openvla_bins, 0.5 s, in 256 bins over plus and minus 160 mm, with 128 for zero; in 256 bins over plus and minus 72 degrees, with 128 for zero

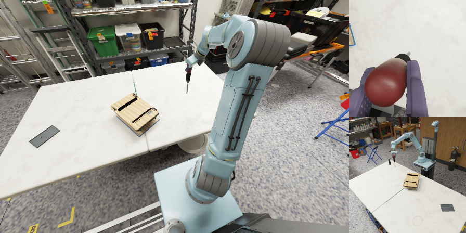R 97 -301 702, -35 30 89, 66 -59 46, 34. Base. Camera 702, 0 -62 -78

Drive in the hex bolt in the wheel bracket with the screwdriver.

36 127 135 128 128 128 91 128 128 128
